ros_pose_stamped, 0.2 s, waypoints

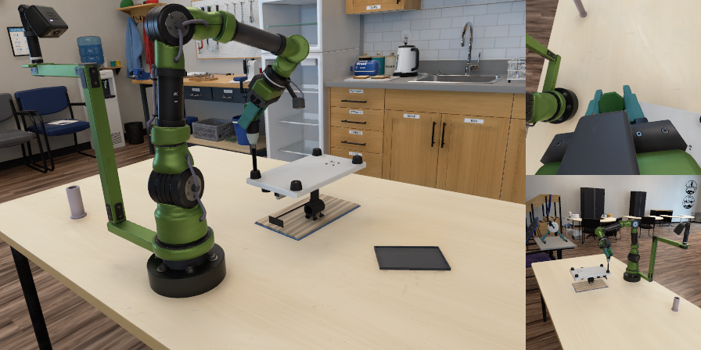R 290 56 1053, -15 60 -78, 97 26 1, 36. Camera -481 -666 1258, 71 63 -32, 65 -76 -6
pose: {position: {x: 0.2905, y: 0.0558, z: 1.0526}, orientation: {x: -0.575, y: -0.749, z: -0.204, w: 0.259}}
gripper: {position: 0.0360}

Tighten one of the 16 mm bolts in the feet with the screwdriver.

pose: {position: {x: 0.2905, y: 0.0557, z: 1.0489}, orientation: {x: -0.574, y: -0.749, z: -0.204, w: 0.260}}
gripper: {position: 0.0260}
